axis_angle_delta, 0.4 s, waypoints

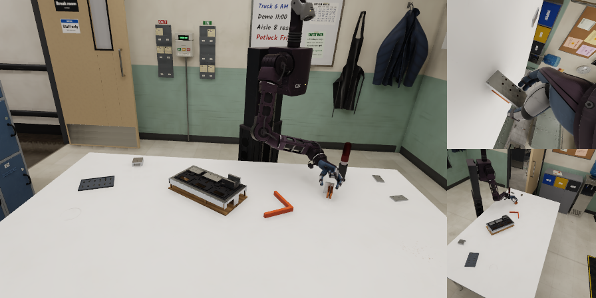R 435 -161 61, 43 -77 -47, 88 48 1, 50, tips 13 8 105, 20 71 105, 5 71 105, -8 34 55, -18 33 50. Base. Camera 886 -1187 671, -68 61 -41, 66 75 2

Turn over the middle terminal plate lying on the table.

position: 0.0 0.0 0.0; gripper: 1.8; thumb: 0.1 2.2 -0.4; index: -0.1 -1.2 -0.1; middle: 0.0 -1.1 -0.2; ring: 0.0 0.0 -0.2; little: 0.0 0.0 -0.1
base: 0.0 0.0 0.0
